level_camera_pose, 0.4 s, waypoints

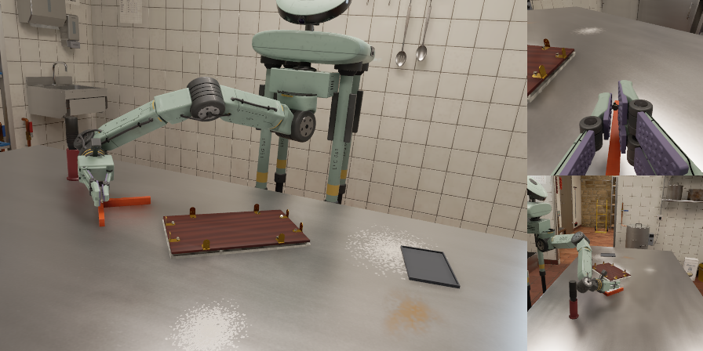R -366 344 884, 44 28 -85, -88 -2 -47, 6. Base. Camera 403, 2 29 96, 100 -8 0
R408586471544528415412498453006 B500500500

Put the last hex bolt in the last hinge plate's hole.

R425579471536564432416490446000
